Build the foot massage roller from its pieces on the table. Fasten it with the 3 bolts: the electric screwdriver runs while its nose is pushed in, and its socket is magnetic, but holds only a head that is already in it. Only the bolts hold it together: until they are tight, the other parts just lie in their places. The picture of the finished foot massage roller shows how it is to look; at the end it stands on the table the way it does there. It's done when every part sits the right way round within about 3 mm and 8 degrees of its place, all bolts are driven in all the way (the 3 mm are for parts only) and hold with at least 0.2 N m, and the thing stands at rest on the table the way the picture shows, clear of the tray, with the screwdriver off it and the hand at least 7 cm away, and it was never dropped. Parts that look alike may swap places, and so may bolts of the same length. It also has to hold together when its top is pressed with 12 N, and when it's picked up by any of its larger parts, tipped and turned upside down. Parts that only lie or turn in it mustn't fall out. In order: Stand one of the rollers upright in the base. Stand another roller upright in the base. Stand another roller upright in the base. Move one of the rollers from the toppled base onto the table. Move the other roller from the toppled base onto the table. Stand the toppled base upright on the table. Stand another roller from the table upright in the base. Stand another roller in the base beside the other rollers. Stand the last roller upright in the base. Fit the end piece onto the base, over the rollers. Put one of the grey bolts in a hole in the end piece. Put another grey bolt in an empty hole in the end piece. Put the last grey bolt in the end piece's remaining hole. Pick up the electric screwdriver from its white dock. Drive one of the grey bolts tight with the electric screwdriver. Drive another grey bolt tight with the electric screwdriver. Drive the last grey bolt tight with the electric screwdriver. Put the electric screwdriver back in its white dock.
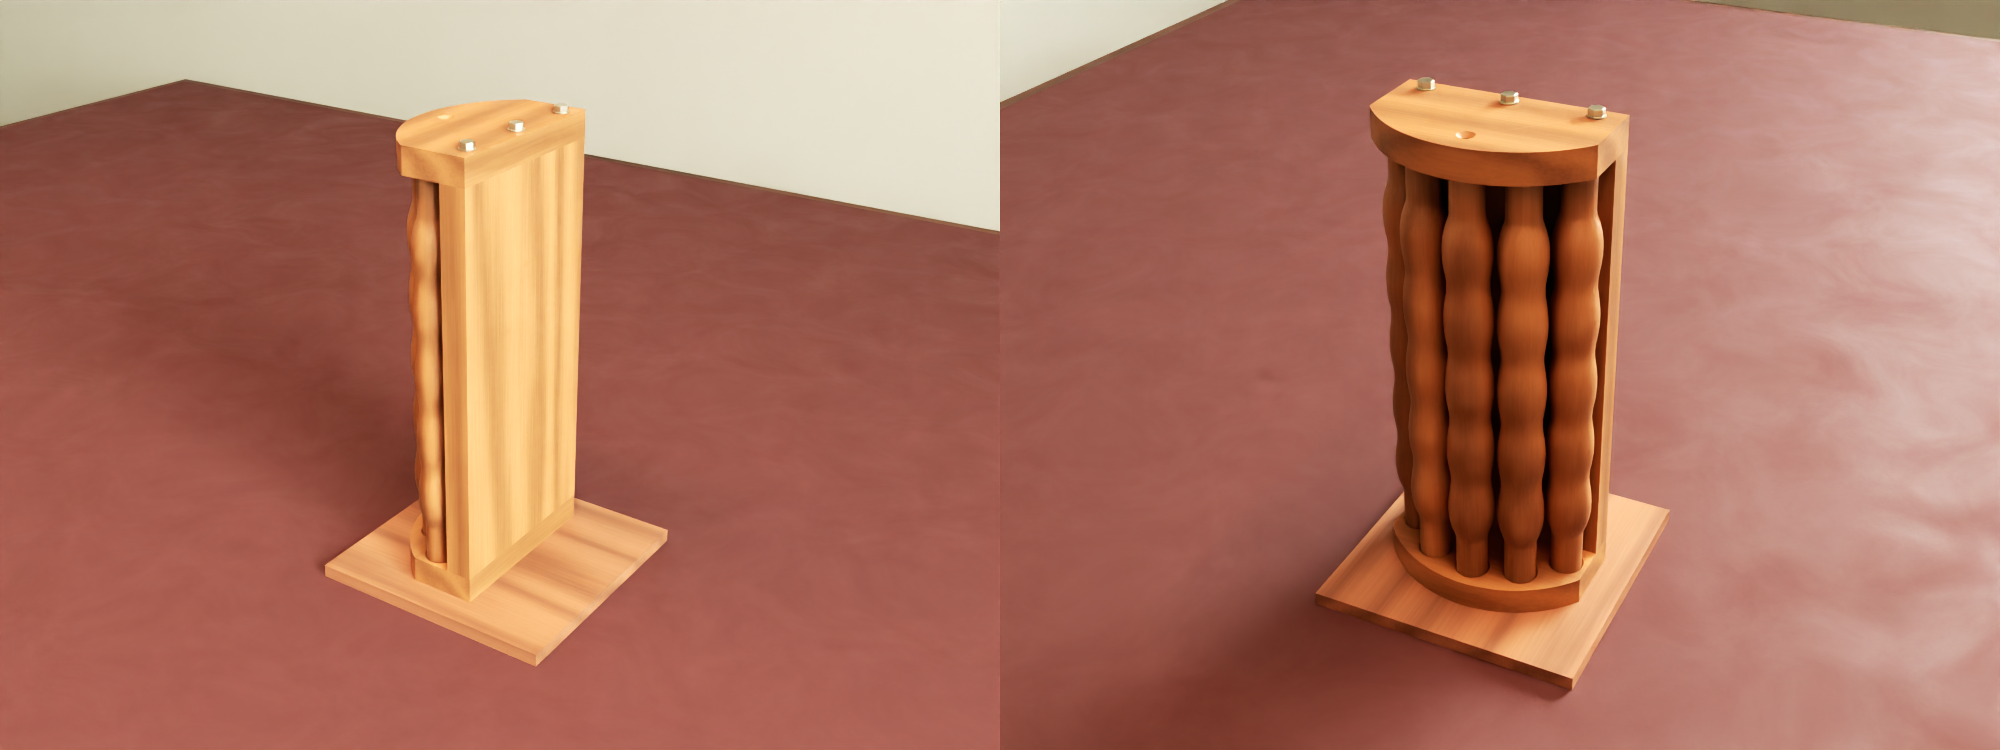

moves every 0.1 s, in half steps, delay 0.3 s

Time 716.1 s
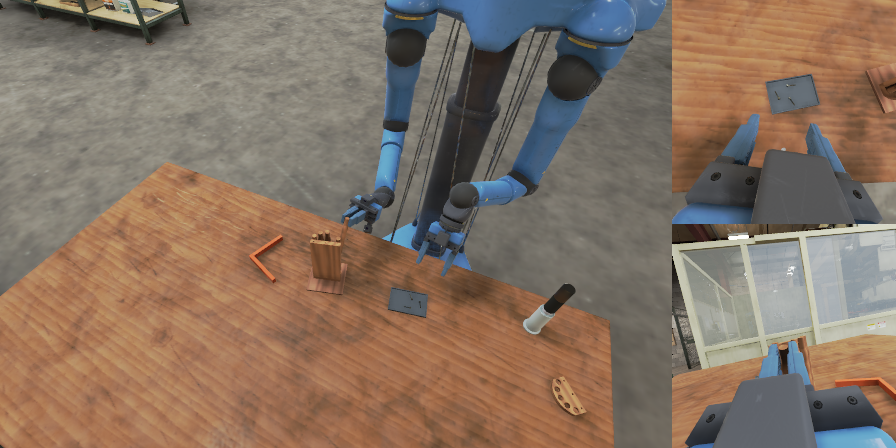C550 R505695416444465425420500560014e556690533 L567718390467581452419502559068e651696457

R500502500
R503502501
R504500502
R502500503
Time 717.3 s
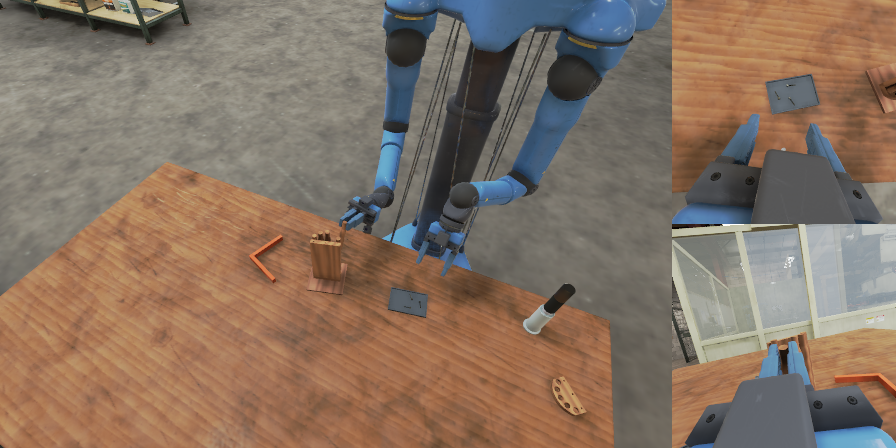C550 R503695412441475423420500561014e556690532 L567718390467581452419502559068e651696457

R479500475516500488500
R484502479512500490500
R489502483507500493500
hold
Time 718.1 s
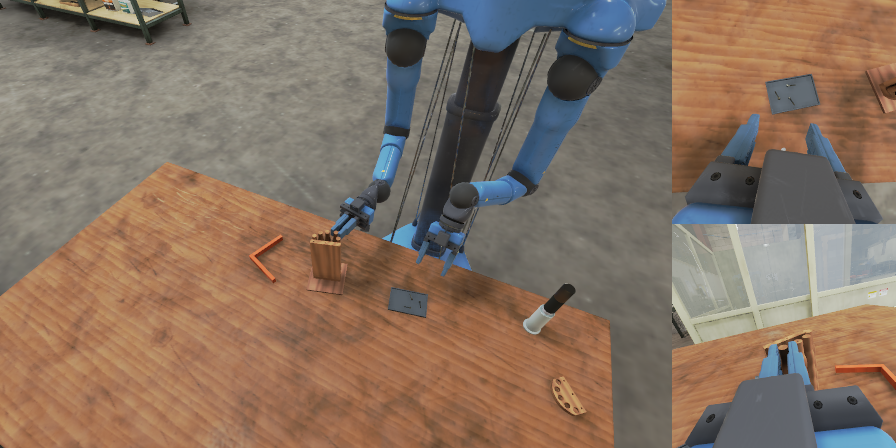C550 R497695404440495420420499560014e557692526 L567718390467581452419502559068e651696457

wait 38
R498498501
hold
R498500501
hold
hold
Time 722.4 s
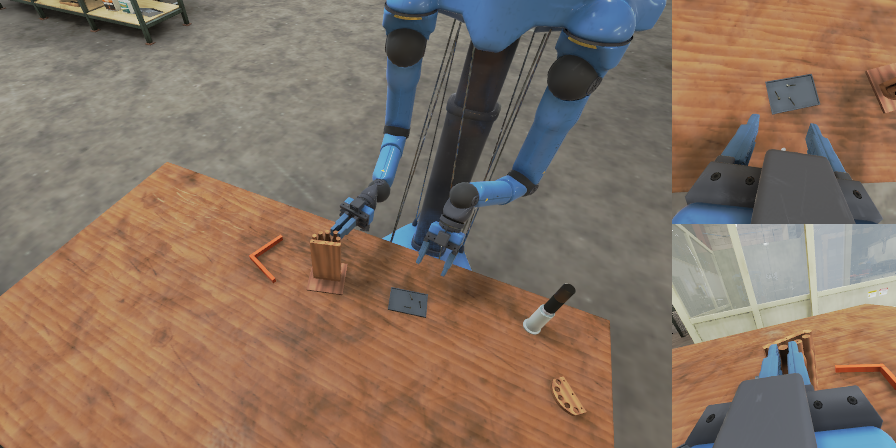C550 R497695404440495420420500560014e557692526 L567718390467581452419502559068e651696457

R500498500500500500507
hold
R500498500500500500514
hold
R500500500500500500488
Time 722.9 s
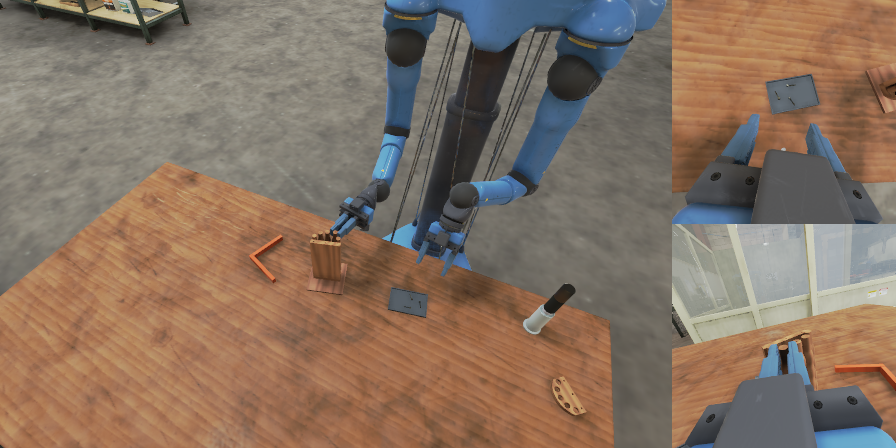C550 R497695404440495420420500560014e557692526 L567718390467581452419502559068e651696457

hold
hold
hold
hold
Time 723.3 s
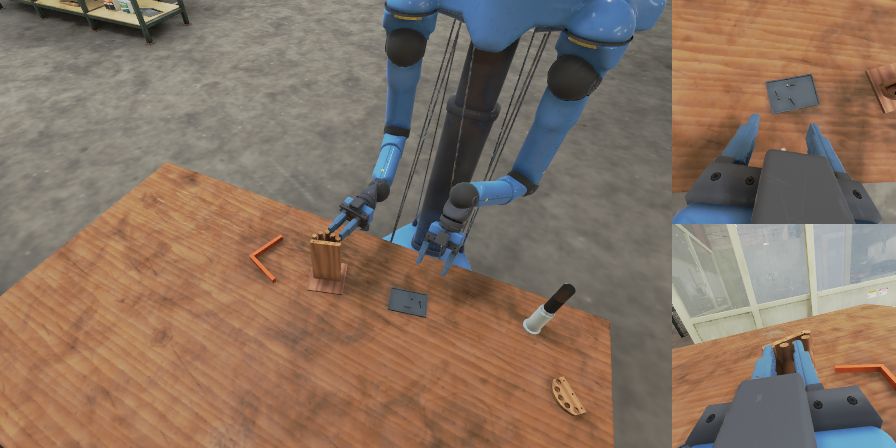C550 R497695404440495420420500560028e557692526 L567718390467581452419502559068e651696457

R501500502
R502500503
R507500507
R511500514
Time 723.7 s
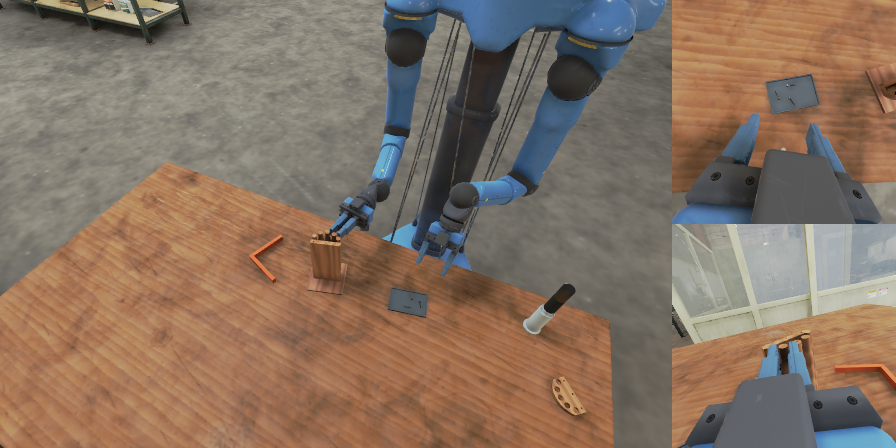C550 R497695404440495420420500560015e557692526 L567718390467581452419502559068e651696457

R516500521
R518500524
R514500517
R509500511
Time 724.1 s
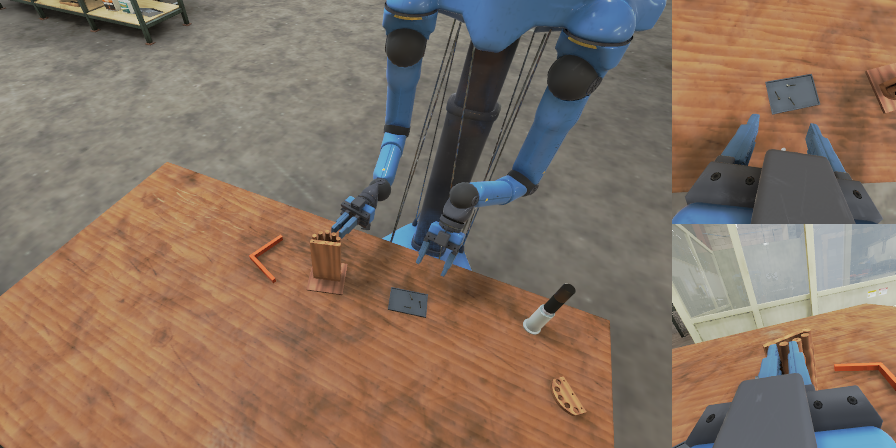C550 R499695406440496420420500560015e557691530 L567718390467581452419502559068e651696457

R503500505
R501500502
hold
hold
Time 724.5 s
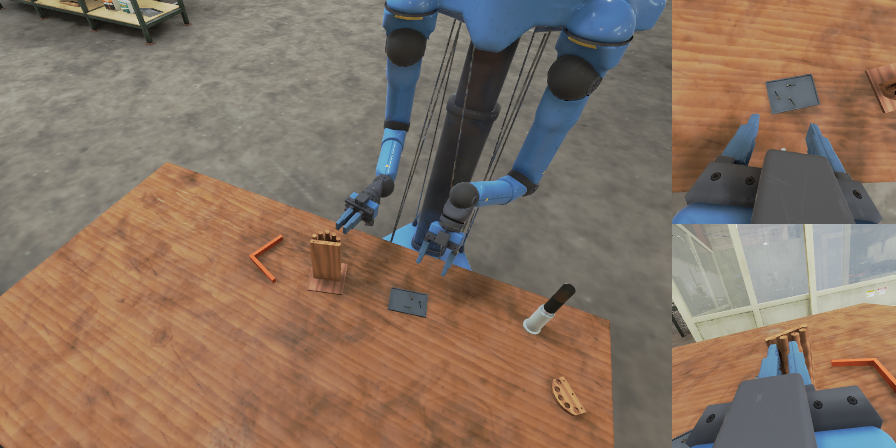C550 R502695410440496420420500560015e557690533 L567718390467581452419502559068e651696457

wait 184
R501498502
R505496504
R509492506
R510490508
R510488512498502501500
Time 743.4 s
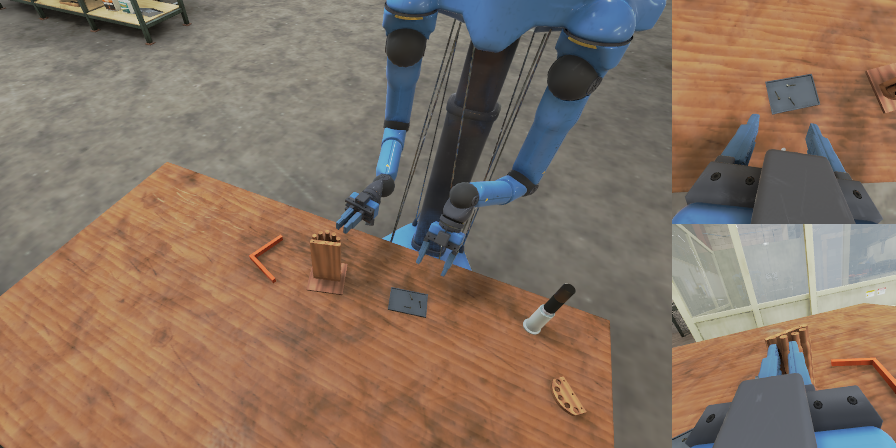C550 R502695410440496420420500560015e557690533 L567718390467581452419502559068e651696457

R511488514
R510490512
R508494509
R506496506
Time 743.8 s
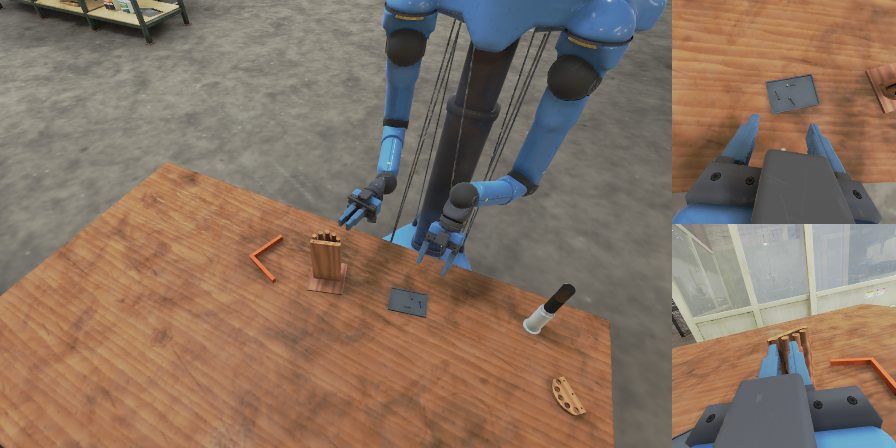C550 R504693412440495420420499561015e556688537 L567718390467581452419502559068e651696457

R504496502
hold
hold
hold
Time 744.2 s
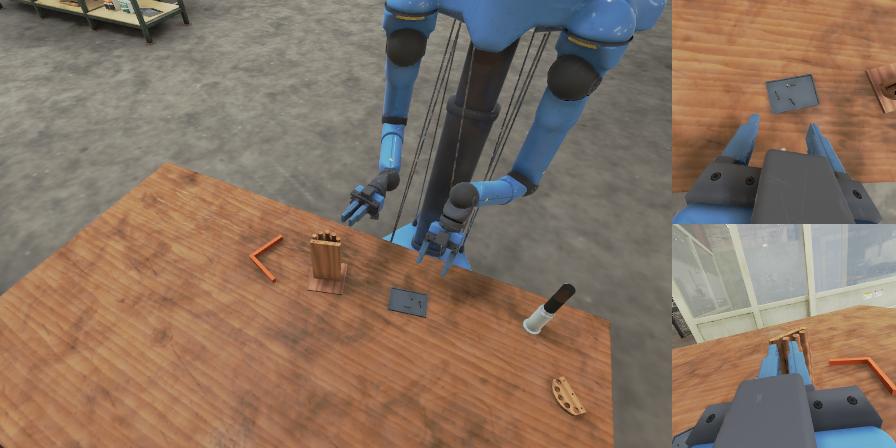C550 R506692414440495421420499561015e555688539 L567718390467581452419502559068e651696457

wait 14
R500498500 L500498500
R500488500e500490500 L500488500e500490500
R500472500e500472500 L500472500e500472500
R500458500e500456500 L500458500e500456500
R501450502e500448500 L500450500e500448500
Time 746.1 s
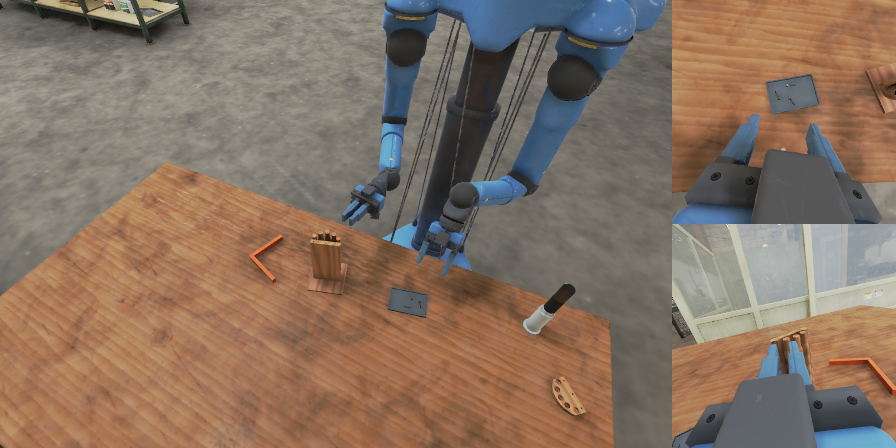C550 R506690414440495421420500561015e555687539 L567717390467581452419502559068e651695457

R500448500e500444500 L500448500e501444502
R500450500e499444498 L500450500e501444502
R500458500e499450498 L500458500e503448501
R500472500e499462498 L500472500e503460501
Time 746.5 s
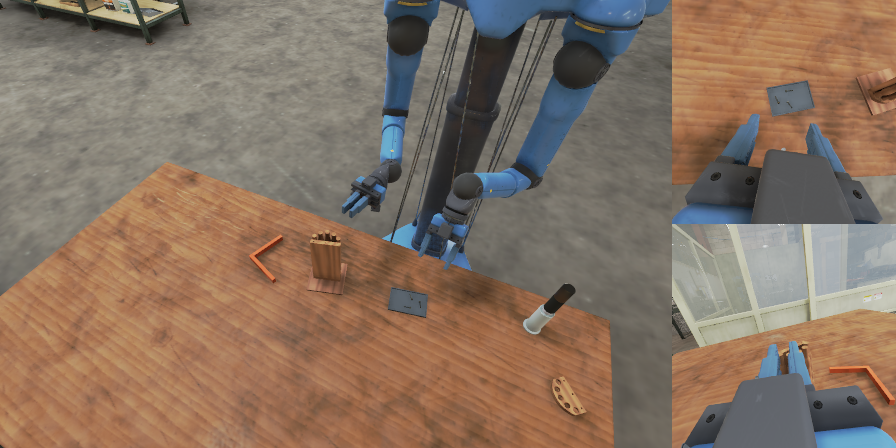C550 R506681414440495421420499561015e555680539 L567708390467581452419502559068e651688457

hold
hold
hold
hold
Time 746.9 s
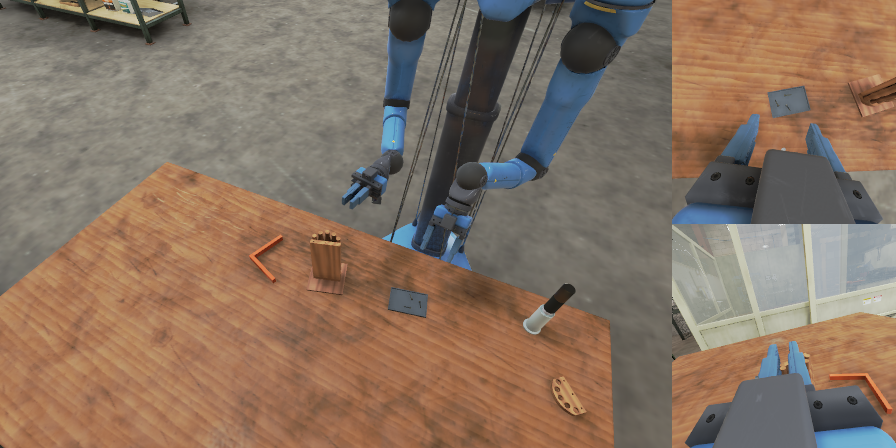C550 R506673414439495421420500561015e555670539 L567700390467581452419502559068e651678457

hold
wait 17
B500505500
B500516500
B499529500
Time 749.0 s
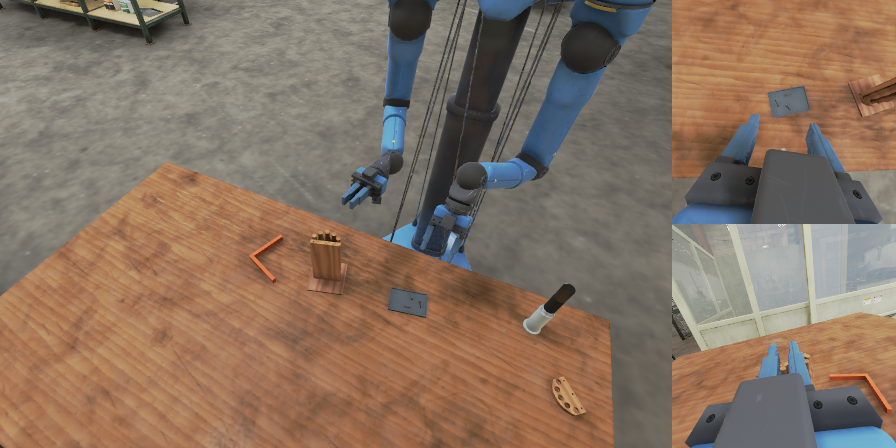C550 R506673414439495421420500561015e555670539 L567701390467581452419502559068e651678457

B499539500
B499545500
B500545500
B500539500
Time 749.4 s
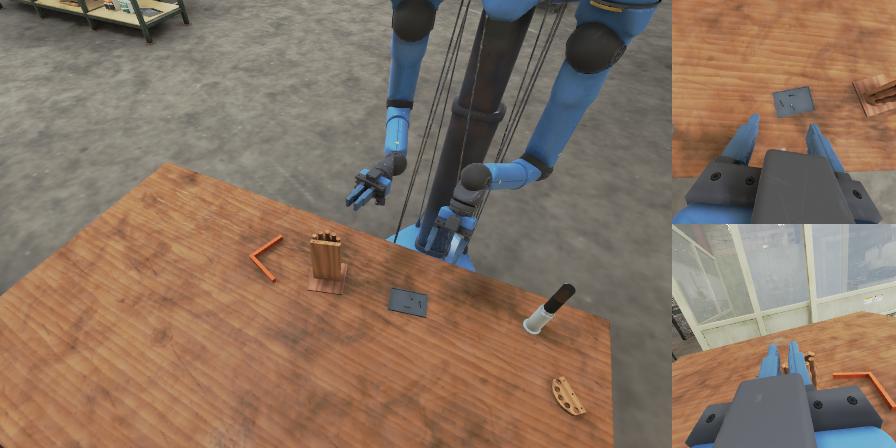C550 R512674411440495421420500561015e565670534 L574701386467581452419502559068e661678452

R492502503500500500500 B499529500
B499517500
hold
hold
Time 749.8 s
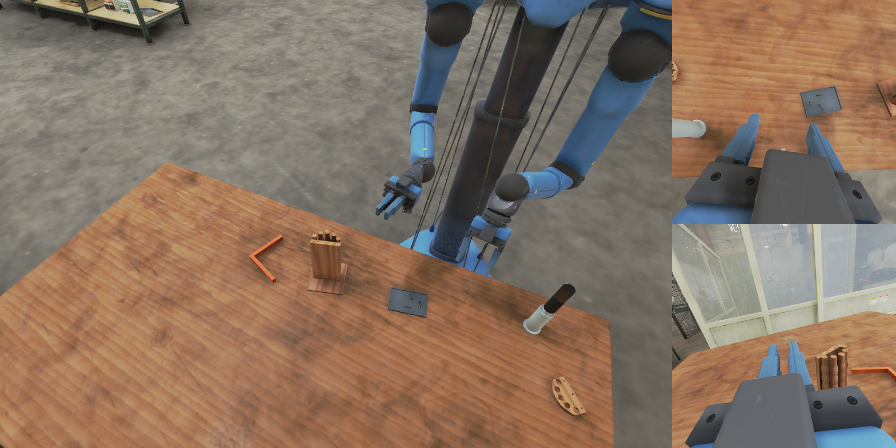C550 R532673402439495421421499561015e581670527 L593701377466581452419501559068e677678445

hold
hold
hold
hold
